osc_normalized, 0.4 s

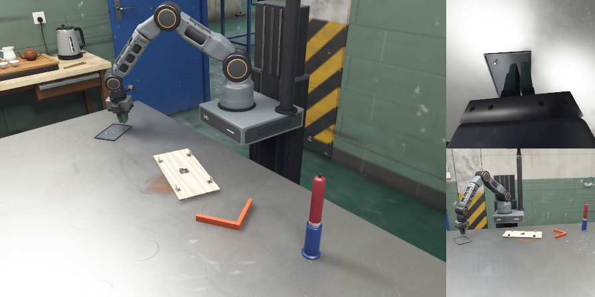R 437 -308 808, -14 -13 -98, -69 72 0, 6. Base. Camera 964 1217 1477, -50 -73 -47, -82 57 -2

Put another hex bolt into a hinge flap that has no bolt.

[-0.057, 0.493, 0.062, -0.162, 0.138, 0.291, 0.89, 0.000, 0.000, 0.000]
